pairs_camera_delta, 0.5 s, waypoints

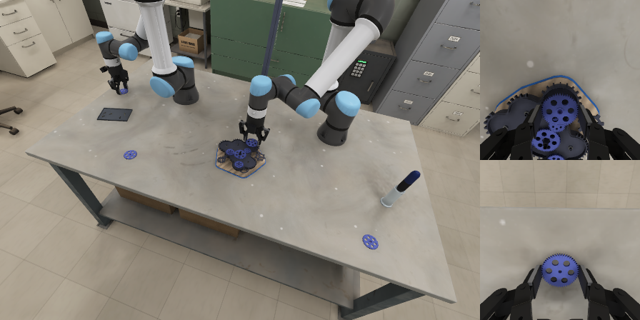R -676 -408 1330, -8 66 75, 31 -70 65, 55. L 57 -92 1054, -7 66 75, 93 32 -20, 55. Camera 796, 7 -66 -75

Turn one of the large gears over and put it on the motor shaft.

R: position x=+0 y=+0 z=+0 grip=-2 | L: position x=-1 y=+5 z=+6 grip=-6
